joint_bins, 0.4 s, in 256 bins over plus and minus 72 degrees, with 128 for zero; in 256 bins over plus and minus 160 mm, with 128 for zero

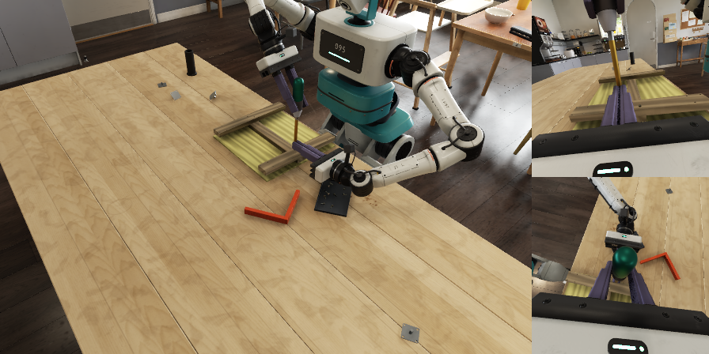R joints 127 12 -112 83 -27 54 136, 438 124 231, -7 60 -80, 99 11 -1, 32. L joints 57 66 -82 96 -4 56 -114, 438 127 86, 7 -100 -3, -100 -7 -1, 2. Torso joints 216. Base. Camera 1138 889 839, -46 -61 -65, -80 60 -1

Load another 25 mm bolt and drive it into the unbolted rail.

128 128 128 128 128 128 128 0 128 128 128 128 128 128 128 26 128 128 128 128
